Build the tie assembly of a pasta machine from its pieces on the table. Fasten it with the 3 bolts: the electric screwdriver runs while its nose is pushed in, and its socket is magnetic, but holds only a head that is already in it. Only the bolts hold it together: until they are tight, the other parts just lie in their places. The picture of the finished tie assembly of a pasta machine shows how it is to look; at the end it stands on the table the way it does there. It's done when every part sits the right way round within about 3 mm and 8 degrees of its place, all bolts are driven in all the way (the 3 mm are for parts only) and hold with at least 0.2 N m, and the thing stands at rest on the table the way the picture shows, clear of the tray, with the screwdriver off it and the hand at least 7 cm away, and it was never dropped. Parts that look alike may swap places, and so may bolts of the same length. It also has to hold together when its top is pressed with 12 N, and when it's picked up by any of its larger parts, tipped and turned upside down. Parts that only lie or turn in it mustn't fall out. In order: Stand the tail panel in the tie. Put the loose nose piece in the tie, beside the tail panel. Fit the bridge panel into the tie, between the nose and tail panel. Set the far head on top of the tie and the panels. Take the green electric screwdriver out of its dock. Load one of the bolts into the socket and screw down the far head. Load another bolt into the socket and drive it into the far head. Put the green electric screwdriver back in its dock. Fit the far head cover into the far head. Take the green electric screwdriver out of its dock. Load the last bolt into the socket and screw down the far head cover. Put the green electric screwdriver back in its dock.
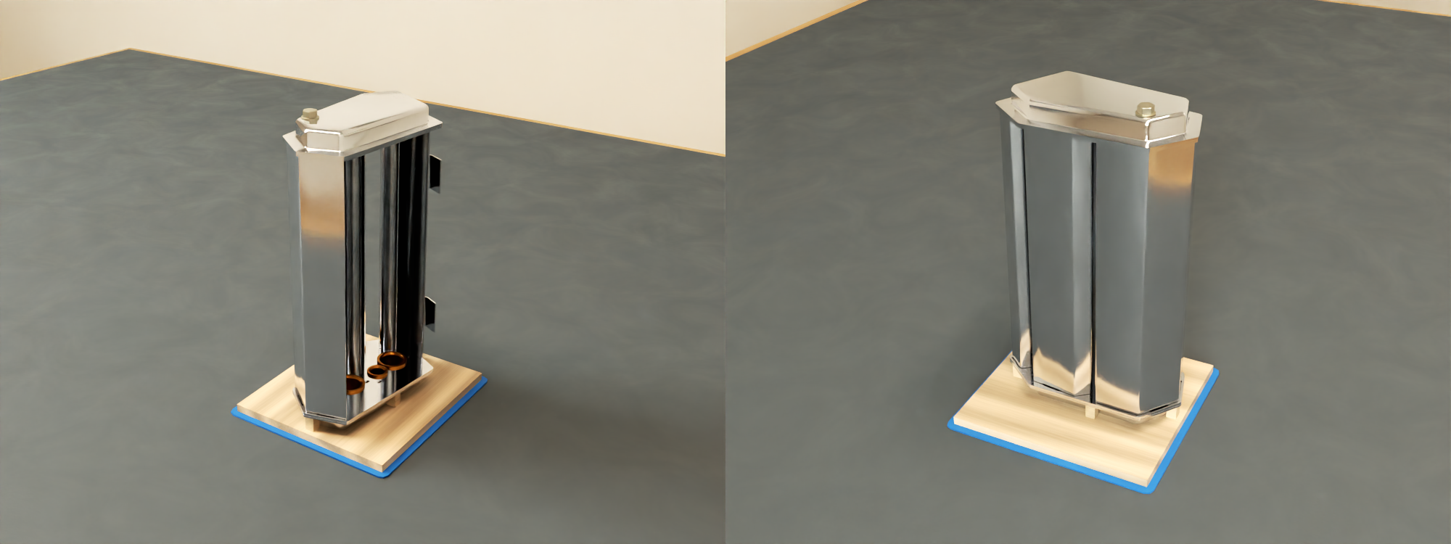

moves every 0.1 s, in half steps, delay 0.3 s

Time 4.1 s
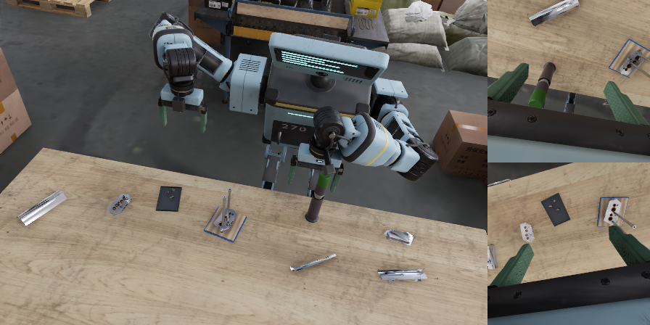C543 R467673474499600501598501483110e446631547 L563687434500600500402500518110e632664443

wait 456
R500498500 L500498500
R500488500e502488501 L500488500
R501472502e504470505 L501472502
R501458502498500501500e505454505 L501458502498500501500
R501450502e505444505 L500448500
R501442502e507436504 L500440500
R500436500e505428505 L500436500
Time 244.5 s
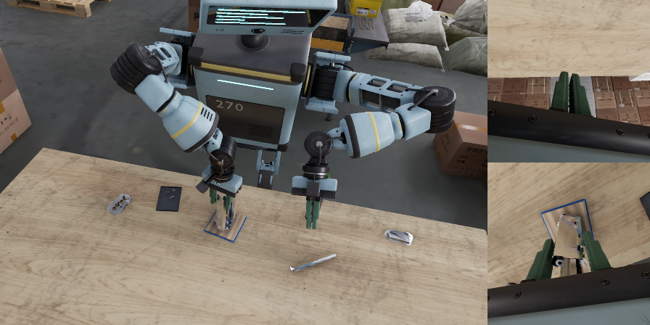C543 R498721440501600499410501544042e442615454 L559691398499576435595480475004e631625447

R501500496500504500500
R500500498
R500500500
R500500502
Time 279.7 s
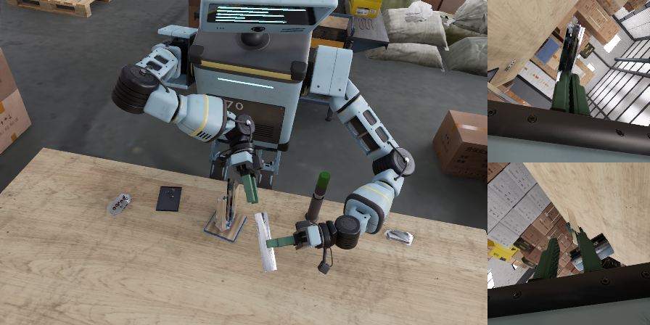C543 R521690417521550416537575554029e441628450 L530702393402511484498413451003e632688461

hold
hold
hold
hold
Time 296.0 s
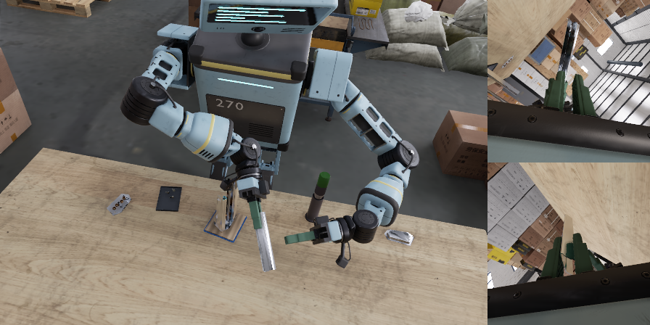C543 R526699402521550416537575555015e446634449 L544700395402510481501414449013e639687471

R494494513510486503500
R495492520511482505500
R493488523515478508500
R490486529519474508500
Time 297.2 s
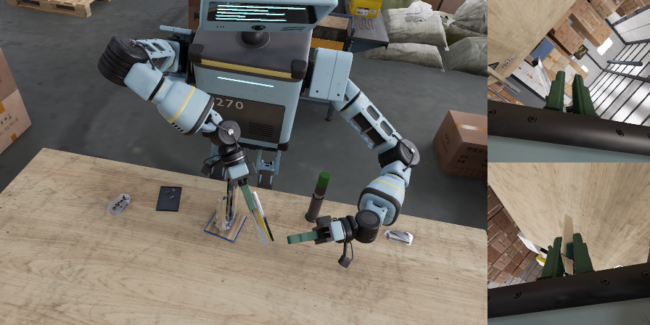C543 R521693416541577451494556583015e434610458 L545701396402510481501414449013e639687471

R482482530514470520500
R484484532512468520500
R484484532512470520500
R482484532512470520500
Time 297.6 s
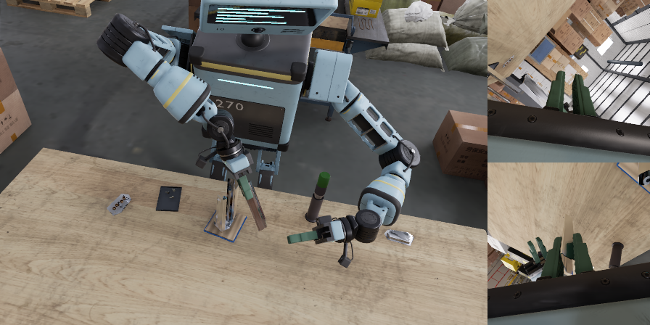C543 R517689423539587469469544585015e434601463 L545700396402510481501414449013e640687471

R482484532509470521500
R480484530507470521500
R480482528505470523500
R480482528505472523500e516484504
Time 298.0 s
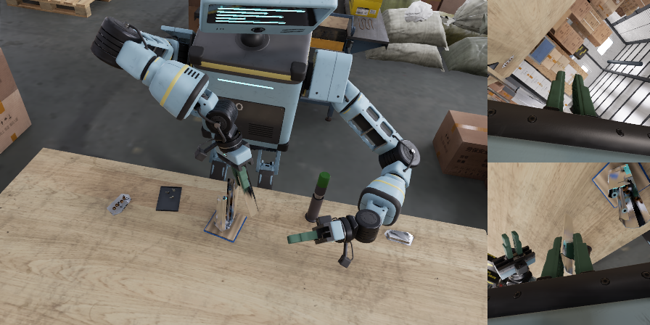C543 R513686430531594486445530578015e430604463 L545700396402510481501414449013e640687471

R482482528503472523500
R483484524503474521500
R485488520504478517500
R488488515502484512500
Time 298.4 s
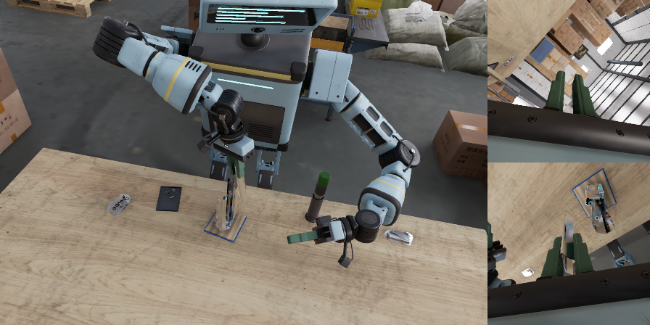C543 R509682437516599496425515564015e431602463 L545700396402510481501414449013e640687471

R491492511501488510500
R495494507499492506500
R498496504499494504500
hold
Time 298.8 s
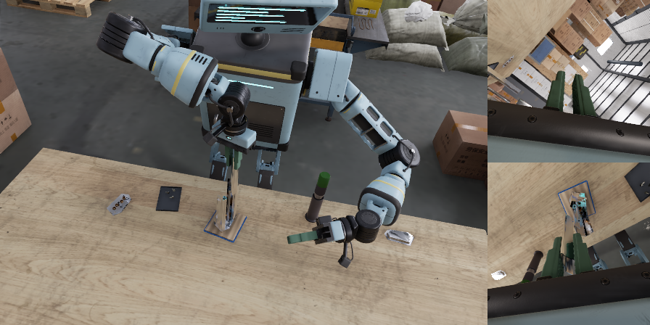C543 R505679441504600499414504550015e434600464 L545701396402510481501414449013e640687471

R500500500
hold
hold
hold
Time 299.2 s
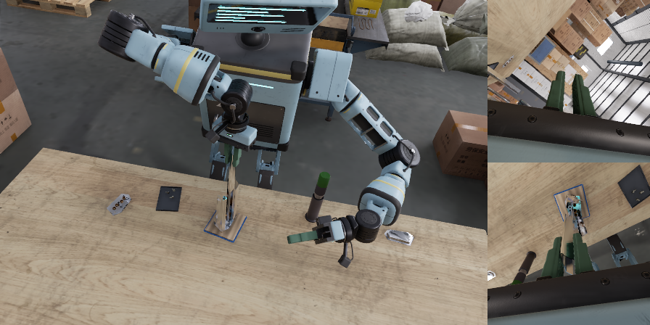C543 R505678442500600499411500546015e435599464 L545700396402510481501414449013e640687471

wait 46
R500510500e504498501
R500524502
R502538502
R500548500
R500558500e510522483
R500568500
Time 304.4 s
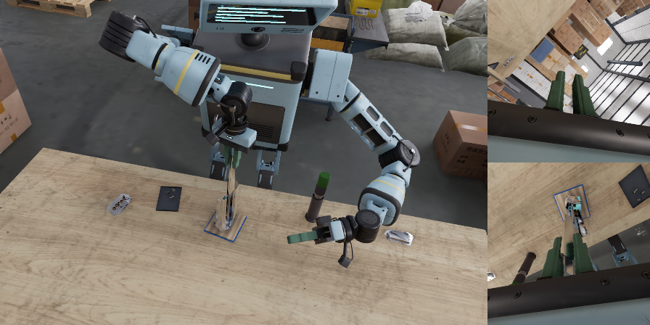C543 R505680443500600499411501546015e435600463 L545700396402510481501414449013e640687471

R500568500
R500564500e514528484 L500502500
R500550500
R500538502
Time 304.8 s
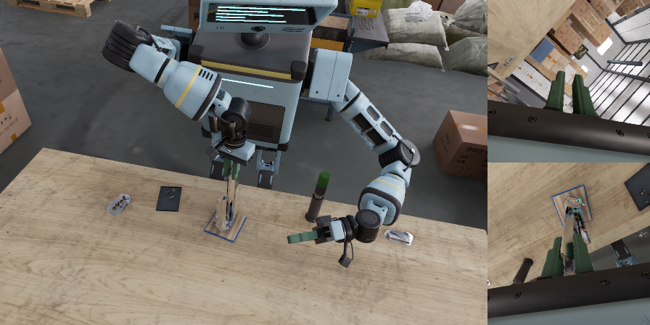C543 R505693442500600499411500546015e437605460 L545700396402510481501414449013e639687471

R500522500
R500520500
R500512500
R500506500
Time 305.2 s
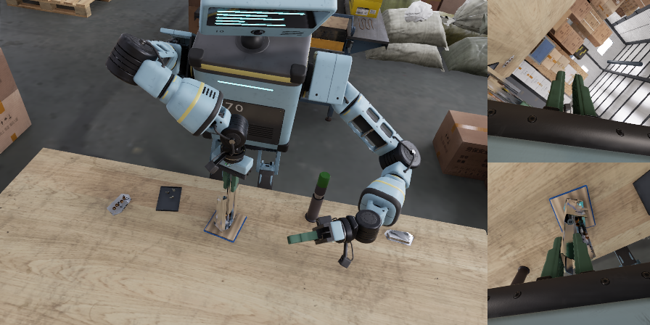C543 R505705443500600499411501546015e440611456 L545700396402510481502414449013e640688471

hold
R500500500
hold
hold
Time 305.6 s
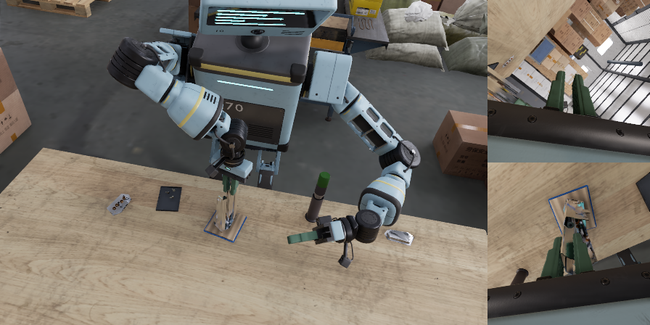C543 R505708443500600499411500546015e440612455 L545700396402510481501414449013e640688471

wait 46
R500502500
R500506500
R500510500
R500510500
R500510500
R500510500
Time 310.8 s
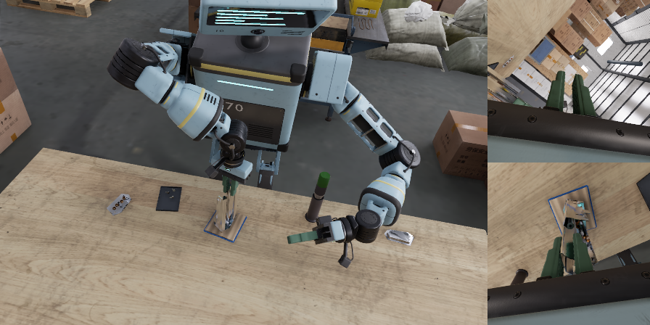C543 R505709443500600499411500546015e440613455 L545700396402510481501414449013e640688471

R500512500
R500512500
R500512500
R500512500
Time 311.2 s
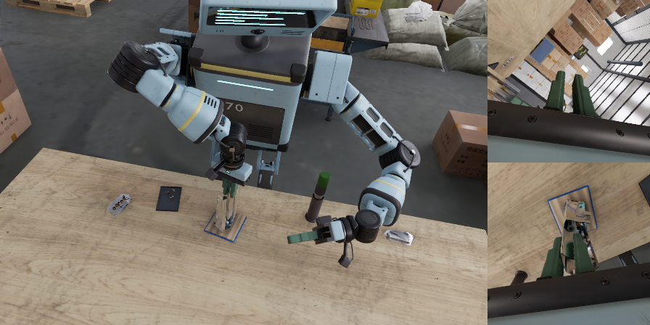C543 R505711443500600499411501546015e441614455 L545700396402510481501414449013e640688471

R500512500
R500510500
R500510500
R500510500
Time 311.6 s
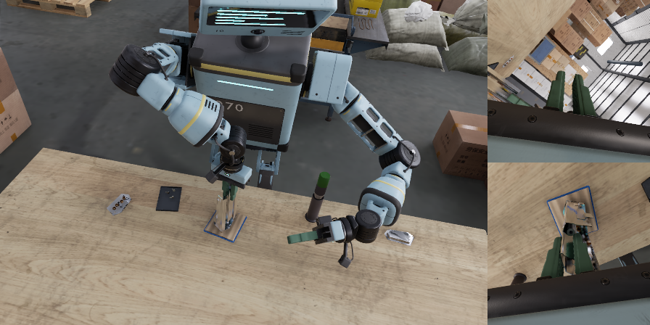C543 R505714443500600499411500546015e442616454 L545700396402510481501414449013e640688471

R500510500
R500510500
R500512500
R500512500e504502499
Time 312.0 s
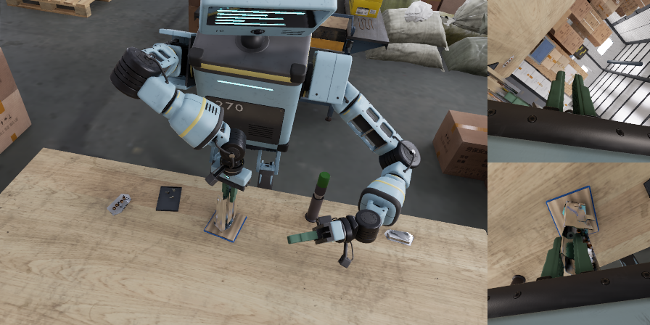C543 R505716443500600499411501546015e442618453 L545700396402510481501414449013e640688471

R498510500
R500506500
R500508500
R500504500
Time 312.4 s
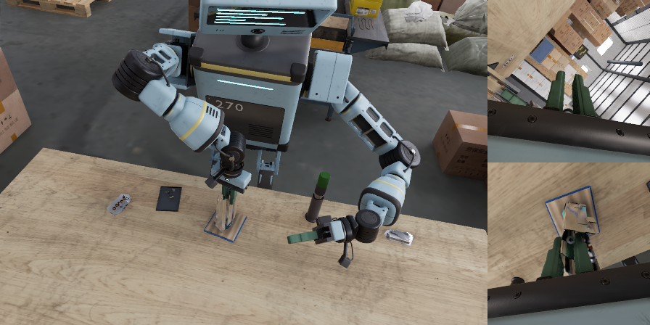C543 R505719443500600499411501546015e443619453 L545700396402510481501414449013e640688471

R500504500
hold
R500502500
R500504500
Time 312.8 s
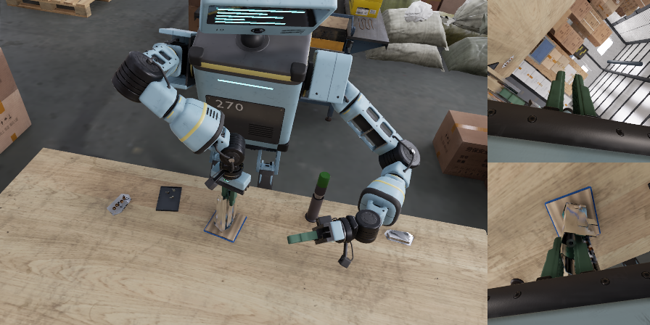C543 R505720443500600499411501546015e443620452 L545700396402510481501414449013e640688471

hold
R500500500
hold
hold
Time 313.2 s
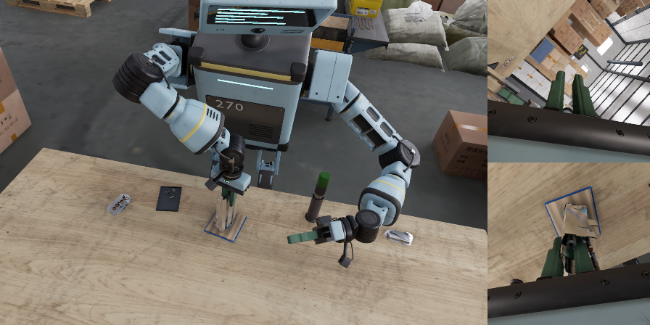C543 R505721442500600499411501546015e443620452 L545700396402510481501414449013e640687471

hold
hold
hold
hold
hold
hold
R500502500
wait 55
R502502500500498500500
R504502499
R506502499500498500500
hold
